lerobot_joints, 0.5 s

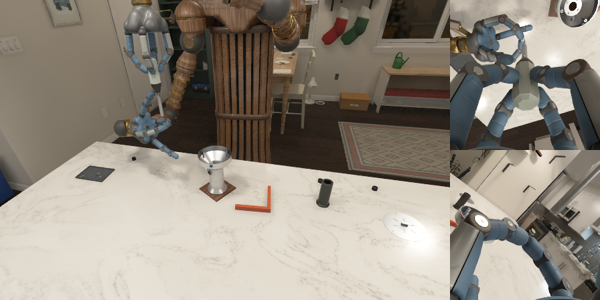R joints 89 23 -77 108 121 -71 18, 617 -212 1031, 33 91 23, 94 -34 0, 0, tips 0 -8 163, 131 0 169, 0 8 163, -131 0 169. L joints -4 109 -79 74 102 -105 5, 618 -214 1254, 5 0 -100, -25 97 -1, 27, tips 0 23 178, 22 -2 176, -3 -24 178, -24 2 178. Torso joints 289. Base. Camera 1384 189 1434, -83 -18 -53, -19 98 -5
{"right_j1.pos": 89.4, "right_j2.pos": 22.7, "right_j3.pos": -77.5, "right_j4.pos": 107.5, "right_j5.pos": 121.1, "right_j6.pos": -70.5, "right_j7.pos": 17.9, "right_grip.pos": 0, "right_thumb_x.pos": 0.0, "right_thumb_y.pos": -7.6, "right_thumb_z.pos": 162.7, "right_index_x.pos": 130.9, "right_index_y.pos": -0.1, "right_index_z.pos": 169.0, "right_middle_x.pos": -0.1, "right_middle_y.pos": 8.1, "right_middle_z.pos": 162.9, "right_ring_x.pos": -131.3, "right_ring_y.pos": 0.0, "right_ring_z.pos": 168.8, "left_j1.pos": -3.6, "left_j2.pos": 108.8, "left_j3.pos": -78.9, "left_j4.pos": 73.5, "left_j5.pos": 102.4, "left_j6.pos": -104.7, "left_j7.pos": 5.0, "left_grip.pos": 14, "left_thumb_x.pos": 0.0, "left_thumb_y.pos": 22.9, "left_thumb_z.pos": 177.6, "left_index_x.pos": 21.8, "left_index_y.pos": -1.9, "left_index_z.pos": 176.3, "left_middle_x.pos": -2.7, "left_middle_y.pos": -24.0, "left_middle_z.pos": 177.6, "left_ring_x.pos": -24.4, "left_ring_y.pos": 2.0, "left_ring_z.pos": 177.7, "t1.pos": 289.3, "forward.pos": 0.0, "left.pos": 0.0, "turn_left.pos": 0.0}

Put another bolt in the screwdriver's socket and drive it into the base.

{"right_j1.pos": 89.4, "right_j2.pos": 22.8, "right_j3.pos": -77.4, "right_j4.pos": 107.7, "right_j5.pos": 121.1, "right_j6.pos": -70.4, "right_j7.pos": 18.1, "right_grip.pos": 0, "right_thumb_x.pos": 0.0, "right_thumb_y.pos": -4.8, "right_thumb_z.pos": 161.0, "right_index_x.pos": 131.2, "right_index_y.pos": 0.0, "right_index_z.pos": 168.8, "right_middle_x.pos": -0.1, "right_middle_y.pos": 5.3, "right_middle_z.pos": 161.0, "right_ring_x.pos": -131.2, "right_ring_y.pos": 0.0, "right_ring_z.pos": 168.9, "left_j1.pos": -3.3, "left_j2.pos": 107.8, "left_j3.pos": -80.3, "left_j4.pos": 74.6, "left_j5.pos": 102.4, "left_j6.pos": -102.8, "left_j7.pos": 7.8, "left_grip.pos": 6, "left_thumb_x.pos": 0.0, "left_thumb_y.pos": 1.5, "left_thumb_z.pos": 165.1, "left_index_x.pos": -8.2, "left_index_y.pos": 0.1, "left_index_z.pos": 156.4, "left_middle_x.pos": -1.5, "left_middle_y.pos": 7.0, "left_middle_z.pos": 158.6, "left_ring_x.pos": 5.6, "left_ring_y.pos": 0.0, "left_ring_z.pos": 159.7, "t1.pos": 287.8, "forward.pos": 0.1, "left.pos": 0.1, "turn_left.pos": 0.0}
